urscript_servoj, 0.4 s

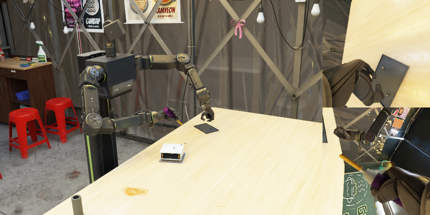R joints 39 40 -76 115 -57 -39 61, 521 -16 186, 92 13 -36, 16 73 66, 0, tips 13 37 101, 18 41 104, 5 37 101, -10 40 102, -23 38 90. L joints 90 44 -123 84 74 -71 88, 514 323 57, -43 -5 -90, -64 -70 34, 9, tips 15 -24 90, 15 -54 91, 6 -37 62, -8 -34 56, -18 -33 50. Torso joints 725. Base. Camera 1445 -1531 837, -54 78 -31, 83 55 -5
servoj([0.6734, 0.7004, -1.3304, 2.0121, -1.0028, -0.6891, 1.0730]) # right
rq_move(255) # right
set_thumb([0.013, 0.037, 0.101]) # right
set_index([0.018, 0.041, 0.104]) # right
set_middle([0.005, 0.037, 0.101]) # right
set_ring([-0.010, 0.040, 0.102]) # right
set_little([-0.023, 0.038, 0.090]) # right
servoj([1.5702, 0.7711, -2.1407, 1.4746, 1.2852, -1.2439, 1.5307]) # left
rq_move(228) # left
set_thumb([0.015, -0.024, 0.090]) # left
set_index([0.015, -0.054, 0.091]) # left
set_middle([0.006, -0.037, 0.062]) # left
set_ring([-0.008, -0.034, 0.056]) # left
set_little([-0.018, -0.033, 0.050]) # left
set_torso([0.725])
set_base([0.000, 0.000, 0.0000])

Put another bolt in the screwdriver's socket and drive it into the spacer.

servoj([0.6856, 0.7057, -1.3315, 2.0286, -0.9702, -0.6946, 1.0506]) # right
rq_move(254) # right
set_thumb([0.017, 0.062, 0.087]) # right
set_index([0.015, 0.017, 0.088]) # right
set_middle([0.004, 0.035, 0.100]) # right
set_little([-0.023, 0.037, 0.089]) # right
servoj([1.5918, 0.7597, -2.2021, 1.5383, 1.1189, -1.2628, 1.9761]) # left
rq_move(227) # left
set_thumb([0.015, -0.025, 0.091]) # left
set_index([0.014, -0.054, 0.091]) # left
set_torso([0.720])
